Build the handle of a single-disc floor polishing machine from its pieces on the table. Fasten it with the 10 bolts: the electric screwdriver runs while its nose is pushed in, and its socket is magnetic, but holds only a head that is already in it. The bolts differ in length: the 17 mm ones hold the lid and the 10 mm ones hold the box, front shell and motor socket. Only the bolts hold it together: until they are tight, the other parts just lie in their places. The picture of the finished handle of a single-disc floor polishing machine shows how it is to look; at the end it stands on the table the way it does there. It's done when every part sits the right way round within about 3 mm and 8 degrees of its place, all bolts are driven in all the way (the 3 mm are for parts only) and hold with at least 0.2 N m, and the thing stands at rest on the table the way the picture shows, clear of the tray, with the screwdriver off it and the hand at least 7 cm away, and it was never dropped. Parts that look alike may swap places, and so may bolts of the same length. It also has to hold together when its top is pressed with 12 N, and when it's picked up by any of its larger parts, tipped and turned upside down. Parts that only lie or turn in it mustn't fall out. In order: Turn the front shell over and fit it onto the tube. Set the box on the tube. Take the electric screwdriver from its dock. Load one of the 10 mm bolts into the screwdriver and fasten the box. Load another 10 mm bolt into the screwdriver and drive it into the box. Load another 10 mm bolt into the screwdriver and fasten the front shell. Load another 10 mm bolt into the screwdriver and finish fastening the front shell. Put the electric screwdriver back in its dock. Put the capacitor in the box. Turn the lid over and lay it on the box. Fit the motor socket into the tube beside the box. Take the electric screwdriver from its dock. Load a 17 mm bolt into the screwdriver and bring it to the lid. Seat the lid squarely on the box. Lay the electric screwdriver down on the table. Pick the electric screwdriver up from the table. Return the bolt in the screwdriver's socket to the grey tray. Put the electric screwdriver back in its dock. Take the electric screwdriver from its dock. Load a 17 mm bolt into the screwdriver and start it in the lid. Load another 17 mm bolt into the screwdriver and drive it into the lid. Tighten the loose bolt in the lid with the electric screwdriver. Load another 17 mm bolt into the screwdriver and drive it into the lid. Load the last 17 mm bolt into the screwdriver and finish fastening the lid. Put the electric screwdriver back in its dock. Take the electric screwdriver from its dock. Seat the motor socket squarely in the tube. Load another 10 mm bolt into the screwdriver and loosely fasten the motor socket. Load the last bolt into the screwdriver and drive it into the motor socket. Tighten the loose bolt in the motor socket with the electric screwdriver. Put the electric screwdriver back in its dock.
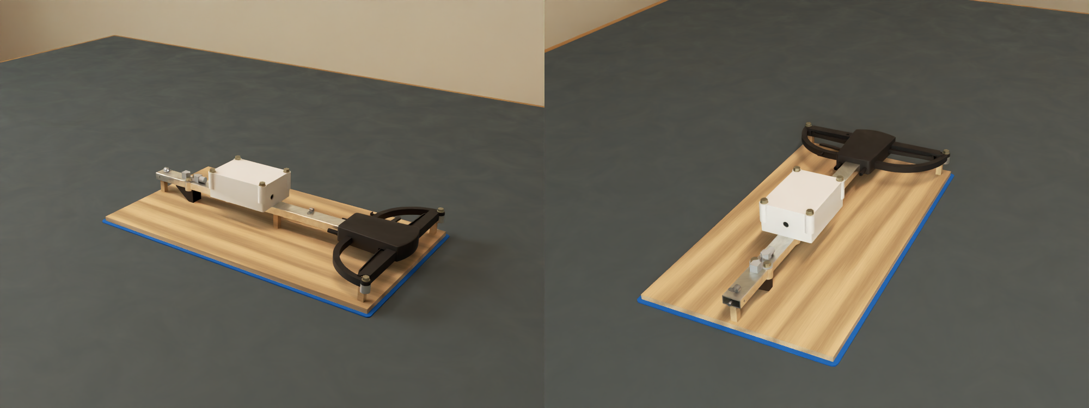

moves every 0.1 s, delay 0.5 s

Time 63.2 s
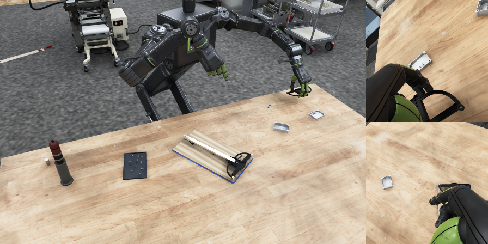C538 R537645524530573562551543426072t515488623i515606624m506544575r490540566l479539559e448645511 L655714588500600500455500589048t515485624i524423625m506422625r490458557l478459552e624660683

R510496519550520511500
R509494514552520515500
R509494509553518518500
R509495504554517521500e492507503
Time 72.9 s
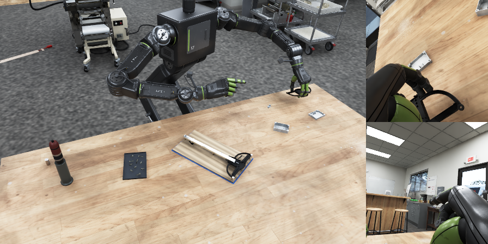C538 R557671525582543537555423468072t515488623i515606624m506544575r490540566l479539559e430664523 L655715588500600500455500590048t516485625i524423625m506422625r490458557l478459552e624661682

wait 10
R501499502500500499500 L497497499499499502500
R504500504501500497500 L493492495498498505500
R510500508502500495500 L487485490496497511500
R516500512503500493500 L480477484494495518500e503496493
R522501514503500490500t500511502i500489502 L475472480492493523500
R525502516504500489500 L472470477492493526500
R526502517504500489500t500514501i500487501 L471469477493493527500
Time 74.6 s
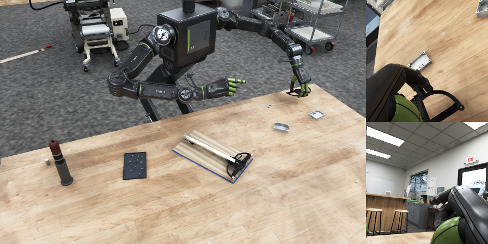C538 R558671526583541538553422467072t515488623i515606624m506544575r490540566l479539559e431666523 L653713586494600498454499589048t516485625i524423625m506422625r490458557l478459552e624661682

R526501517504500489500t500510500i500489500 L471468477493493527500
R525500518505500488500t500509499i500490499 L470468477493493528500
R524501520505500488500t500509499i500491499 L470469477494493529500
R523501519504501490500t500504500i500497500m500500499 L470470477495494529500t499493499
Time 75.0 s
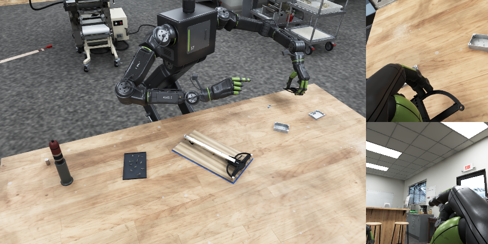C538 R567671532587528540543417464059t515496625i515596626m506544575r490540566l479539559e440681526 L643703578466593487448493585048t516485625i524423625m506422625r490458557l478459552e625660678

R522500516503501492500t501516499i501485499m500500497r500500498l500500498 L469471477495495528500
R519499513502500494500t501526496i502474496r500500497l500500497 L468472477496496528500
R515500510t501525495i502476495m500500497r500500497l501500497 L468472476496497529500t501493499e498508482
R510499506t499490501i499512501m500500502r500500502l500500502 L468473475497498529500
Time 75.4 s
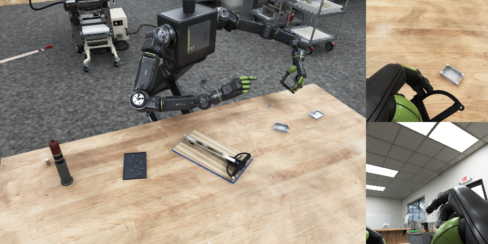C538 R579671540591508541527414457038t515510624i515582625m506544575r490540566l479539559e454696534 L627687566430566472445476580048t515485625i524423625m506422625r490458557l478459552e626662672

R506499503r500500502l500500502 L469473476497498527500
R503500502 L474477480497498522500
Rr500500501l500500501 L482484487498499515500
L490491493499500509500
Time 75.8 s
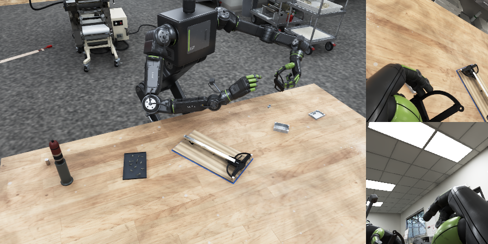C538 R587671545591501541521413455003t516533621i517559622m506544571r490540563l479539557e465703540 L615676557413535465453461579048t515485624i524423625m506422625r490458557l478459552e625666665

L496496498
L498498500
hold
hold
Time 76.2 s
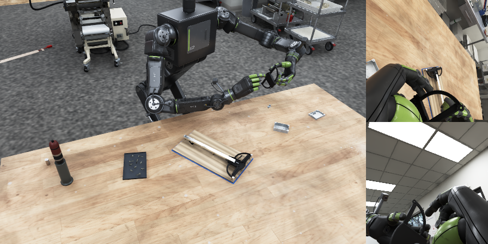C538 R589671546591501541521413455032t515514624i515579625m506544574r490540565l479539559e467703540 L605665548407504462465451580048t515485624i524423625m506422625r490458557l478459552e623670659

hold
hold
hold
hold
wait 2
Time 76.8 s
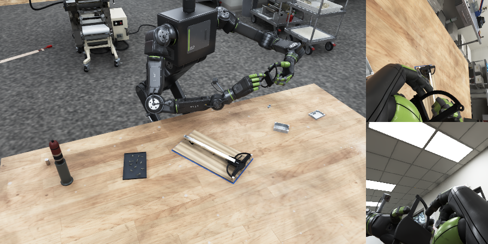C538 R589671546591501541522413455033t515513624i515580625m506544574r490540566l479539560e467703540 L604664547407501462467450580048t515485624i524423625m506422625r490458557l478459552e623671658

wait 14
R502499502501500499500
R506499504
R512500506
R515500506501500500500
R515499506
R513498506
R509498505
R506499503
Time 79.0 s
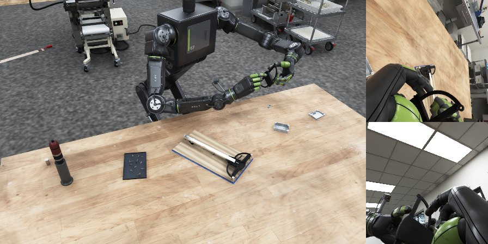C538 R592672547591500541521413454033t515513624i515580625m506544574r490540566l479539560e470704541 L604664547407501462467450580048t515485624i524423625m506422625r490458557l478459552e623671658

R502499501 Lt501493500
hold
Rt500506500i500496500
hold
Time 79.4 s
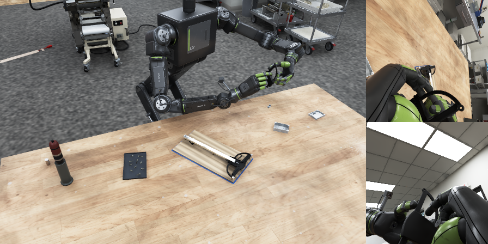C538 R598671550591500541521414454033t515513624i515580625m506544574r490540566l479539560e476705543 L604664547407501462467450580048t515485624i524423625m506422625r490458557l478459552e623671658

Rt500505500i500495500
Rt500501500i500496500
Rt500499500i500496500
Ri500496500
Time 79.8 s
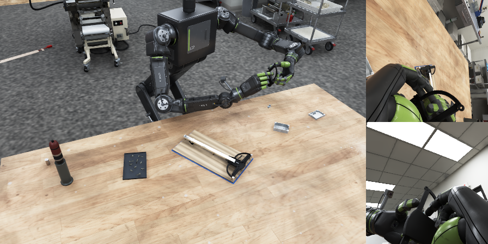C538 R599671550591500541521414454032t515515624i515579625m506544574r490540566l479539560e477705544 L604664547407501462467450580048t516485625i524423625m506422625r490458557l478459552e623671658

Rt500504499i500498500
R499499501t501509499i501494499m500500497r500500498l500501498
Rt501510499i501493499r500500497l501500497
Ri501492499m500500497l501501497
Rt500509499i500491499m500500497r500500497l501501497
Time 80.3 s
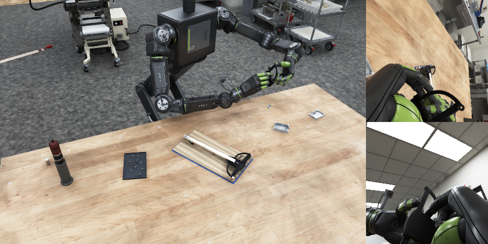C538 R599671550591500541521414454027t515517625i515573625m506544574r490540566l479539560e477705544 L604664547407501462467450580048t516485625i524423625m506422625r490458557l478459552e623671658

Rm500500497r500500497 Lt500492499
Rm500500497l500500498
Rm500500497r500500497l500500498
Rm500500497l500500498 Lt500493499
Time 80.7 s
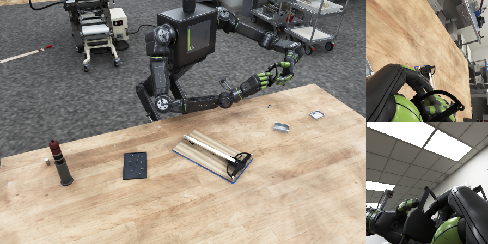C538 R599672550591500541521414454024t515519624i516573625m506544571r491540563l479540556e477705544 L604664547407501462467450580048t516485625i524423625m506422625r490458557l478459552e623671658

Rm500500497r499501497l500501498
Rm500500497l500501498 Lt500496500i500502500m500502500
Rm500501498 Lt500499500i500501500m500501500
Rr500501499l500501499 Lt500502500i500498500m500498500
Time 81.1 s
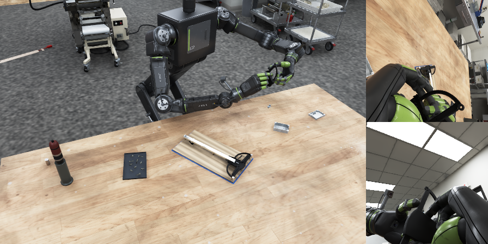C538 R599671550591500541521414454024t515519624i515573626m507544567r491540560l479540554e477705544 L604664547407501462467450580047t516485625i524423625m506422625r490458557l478459552e623671658

Rm500501499 Lt500504500i500496500m500496500
Rr500501499 Lt500508500i500490500m500491500r500501502l500501501
Rr500501499 Lt500506500i500492500m500494500r500501504l500501504
hold
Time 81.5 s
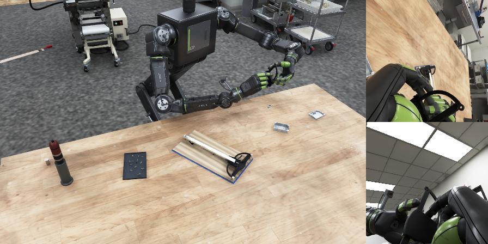C538 R599671550591500541521414454024t515519624i515573626m507544563r490541557l478541552e477705544 L604664547407501462467450580049t516486625i524423626m506421625r490458557l478459552e623671658

Rr500501499 Li500499500l500500502
Lr500500502l500500502
Lr500500502
L501499501r500500502
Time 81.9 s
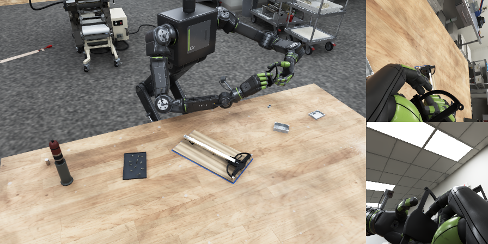C538 R599672550591500541521414454025t515519624i515573626m507545563r490542556l478542551e477705544 L604664547407501462467450580063t515492625i524414626m506414625r490459559l478460554e623671658

L507499504r500500502l500500502
L514499507r500500502
Ri502491498 L521499509l501500501
L523499509r500501502l501501501
L519498508r500501501
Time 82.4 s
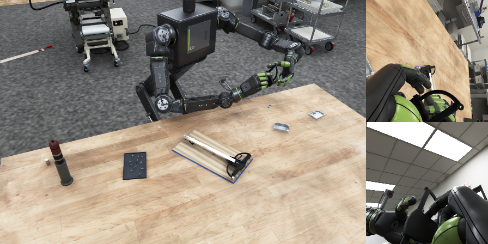C538 R599671550591500541521414454025t515519624i515573626m507545563r490543556l478542551e477705544 L604664547407500462467450580065t515493625i524413626m506414625r490459563l478460557e623671658

Ri501492499 L511498505
hold
hold
L498499500
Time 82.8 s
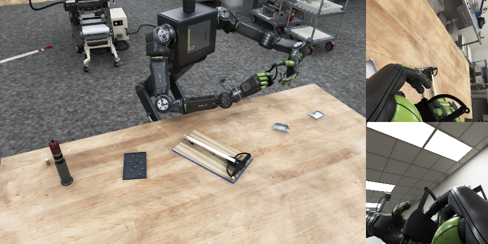C538 R599671550591500541521414454025t515519625i515572625m507545563r490543556l478542551e477705544 L612664551407500462467450580065t516493625i524413626m506414625r490459565l479460559e623670659

hold
hold
hold
hold
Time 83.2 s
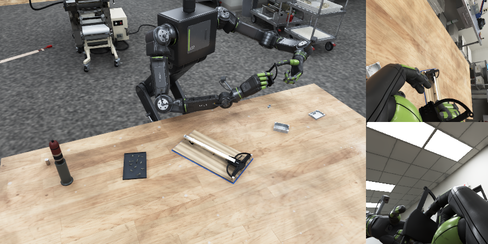C538 R599672550591500541521414454025t515519625i516573626m507545563r490543556l478542551e477705544 L616664552407501462467450580065t516493625i524413626m506414625r490460566l479461559e624670659

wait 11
Rt501509499
hold
Ri500491498
hold
hold
Ri501492498
hold
hold
Ri501492499
hold
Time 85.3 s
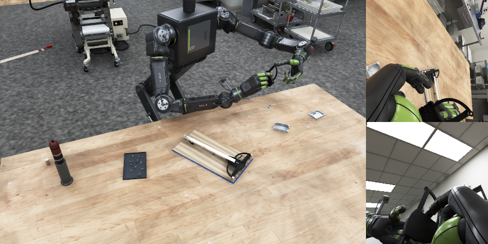C538 R599672550591500541521414454025t515519625i515572625m507545563r490543556l478542551e477705544 L616664552407501462467450580065t516493625i524413626m506414625r490460566l479461559e624670659

hold
R497500495502500502500
R495503488504501506500
R491506475507502513500
R487508462511503520500
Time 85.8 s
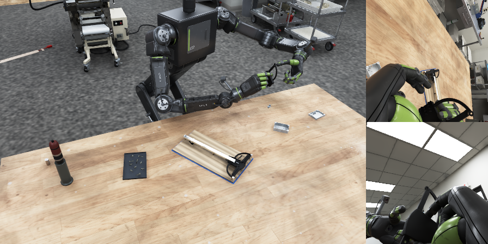C538 R599672550591500541521414454025t515519625i515573625m507545563r490543556l478542551e477705544 L616664552407501462467450580065t516493625i524413626m506414625r490460566l479461559e624670659

R485509453514504524500
R484511450514506526500
R482512451514508528500
R480513453515510528500e485478480
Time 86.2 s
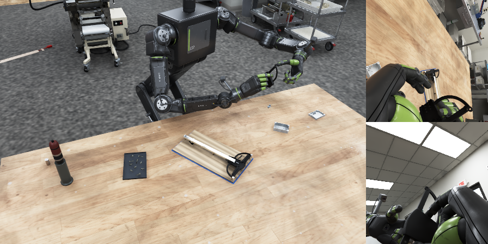C538 R598673547591504540526417450025t515519625i515573625m507545563r490543556l478542551e474704542 L616664552407500462467450580065t516493625i524413626m506414625r490460566l479461559e624670659

R480514454515513528500
R480516455513515529500
R478517457513517530500
R477516460512519529500e510478483
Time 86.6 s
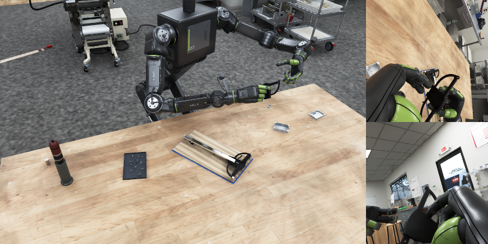C538 R592679527588529537547443433025t515519625i515573625m507545563r490543556l478542551e464696532 L615664552407501462467450580065t516493625i524413626m506414625r490460566l479461559e624670659

R475516464511521529500
R473516466509522528500
R472516469507524527500
R473516472506526527500
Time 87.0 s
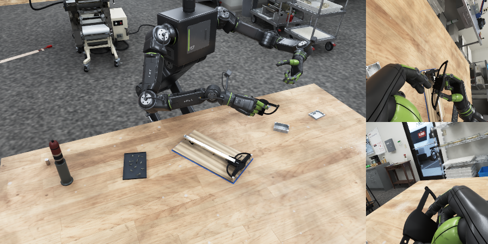C538 R583687506576557530549480415025t515519625i515573625m507545563r490543556l478542551e463688525 L615664552407501462467450580065t516493625i524413626m506414625r490460566l479461559e624670659

R472516475504527526500t500508498
R471517477502528525500
R470517479499528524500
R470516481497528523500t500508499
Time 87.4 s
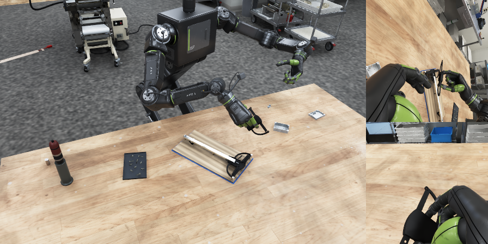C538 R572695490556580520521510403025t515519625i515573625m507545563r490543556l478542551e470680519 L615664552407501462467450580065t516493625i524413626m506414625r490460566l479461559e624669659

R474517486497525519500
R479518491497520515500e519497502
R487516495497512509500
R493511498498506504500
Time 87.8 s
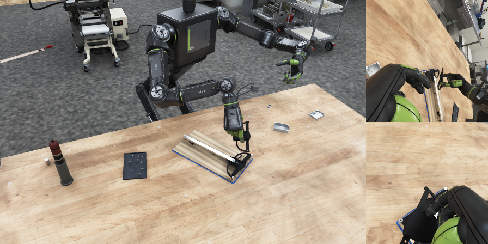C538 R557704477525597506470514406024t515520624i515573625m507545563r490543556l478542551e480675518 L615664552407501462467450580065t516493625i524413626m506414625r490460566l479461559e624669659

R497507500 L499498501
R499502501500500501500
hold
R500499501t501508499
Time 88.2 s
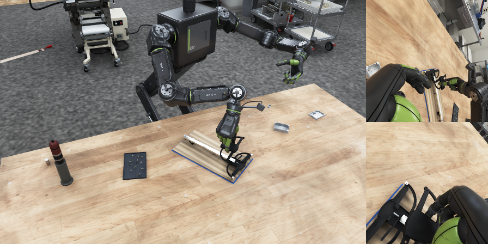C538 R547711472504600497442500418025t514519624i515573625m507545563r490543556l478542551e487674518 L616664552407501462467450580065t516493625i524413626m506414625r490460566l479461559e624670659

hold
hold
hold
hold
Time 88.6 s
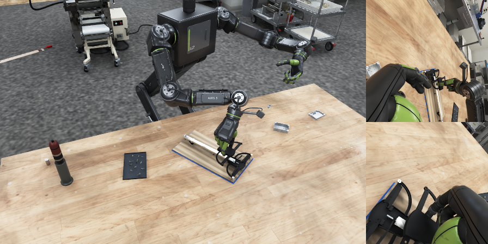C538 R547713472503600497441499419025t514519624i515573625m507545563r490543556l478542551e488674519 L615664552407501462467450580065t516493625i524413626m506414625r490460566l479461559e624670660

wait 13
R500499500
R502500497500500499500
R505500494499500498500
R511501490499501497500
R516503487499501497500
R517504486499500496500
R515505486498500496500
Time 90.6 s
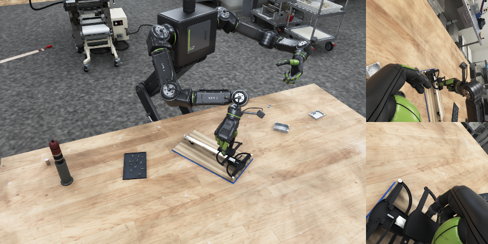C538 R547713472503600497441499419025t515519624i515573625m507545563r490543556l478542551e489674519 L616664552407501462467450580065t516493625i524413626m506414625r490460566l479461559e624670659

R509506490
R504507495499500498500
R501506498
R499504500
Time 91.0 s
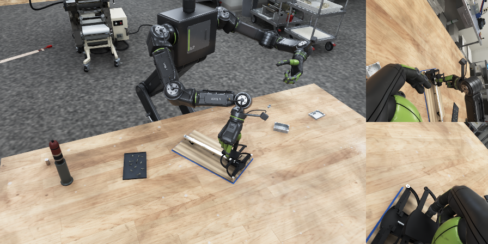C538 R553715467507600496440501420025t515519624i515573625m507545563r490543556l478542551e495673520 L616664552407501462467450580065t516493625i524413626m506414625r490460566l479461559e624670660

R499501501
R499500501
hold
Rt500508499
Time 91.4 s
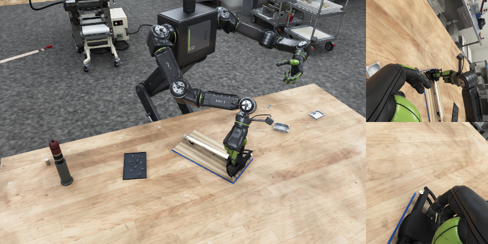C538 R557718463510599495440502420025t515519624i515573625m507545563r490543556l478542551e498672521 L616664552407501462467450580065t516493625i524413626m506414625r490460566l479461559e624670660

hold
hold
hold
hold
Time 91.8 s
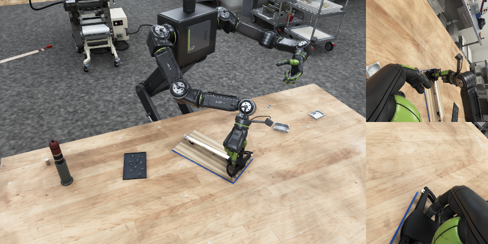C538 R557719463511599494440502420025t514519624i515572625m507545563r490543556l478542551e498673522 L616664552407501462467450580065t516493625i524413626m506414625r490460566l479461559e624670660

hold
hold
Rt501508499
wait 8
R499500501
R499501501
R499501500500500501500
R499501500501500501500
R499502500501500501500
Rt501506499i501494499
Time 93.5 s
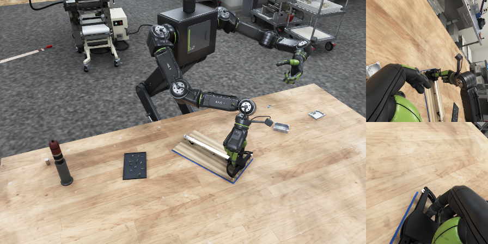C538 R557719463511599494440502420025t514519624i515572625m507545563r490543556l478542551e498673522 L616664552407501462467450580065t516493625i524413626m506414625r490460566l479461559e624670660

R499502500500500501500t500502500i500498500
Rt500499500i500501500
Rt500497500i500503500
hold
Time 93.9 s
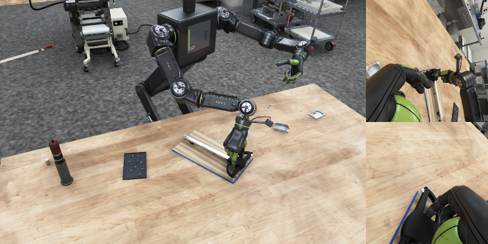C538 R557719463510599495440502420025t514519624i515572625m507545563r490543556l478542551e499672522 L616664552407501462467450580065t516493625i524413626m506414625r490460566l479461559e624670660

hold
hold
hold
Rt501497501
